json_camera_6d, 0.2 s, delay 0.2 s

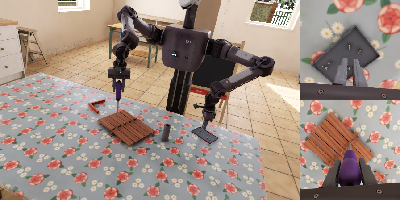R -170 -56 1117, -12 88 46, -99 -6 -15, 35. L 347 172 1326, -11 88 46, 8 -46 89, 10. Base. Camera 781, 12 -88 -46
{"right": {"position": [-0.170, -0.056, 1.117], "rotation": [0.105, 0.474, -0.874, -0.987, -0.056, -0.149], "gripper": 0.035}, "left": {"position": [0.347, 0.172, 1.326], "rotation": [-0.991, -0.135, 0.018, 0.078, -0.458, 0.885], "gripper": 0.010}, "base": [0.000, 0.000, 0.000]}

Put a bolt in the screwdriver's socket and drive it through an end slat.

{"right": {"position": [-0.180, -0.057, 1.118], "rotation": [0.106, 0.474, -0.874, -0.987, -0.058, -0.151], "gripper": 0.000}, "left": {"position": [0.347, 0.172, 1.326], "rotation": [-0.991, -0.136, 0.017, 0.078, -0.459, 0.885], "gripper": 0.010}, "base": [0.000, 0.000, 0.001]}
